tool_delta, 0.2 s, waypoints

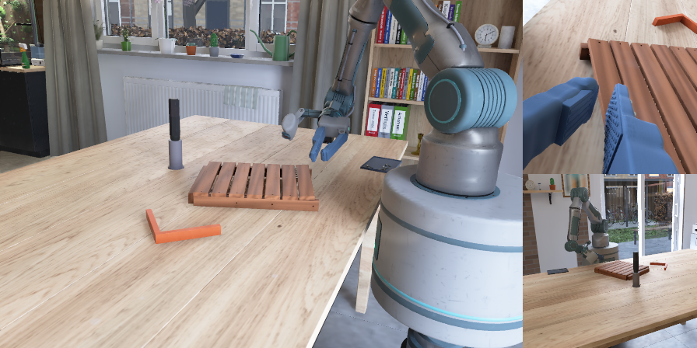R 155 314 1112, -34 46 -82, -92 0 38, 12. Base. Camera 405, 1 32 95, 100 -3 0

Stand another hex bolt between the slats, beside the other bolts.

R477478458470495514500 B500500500
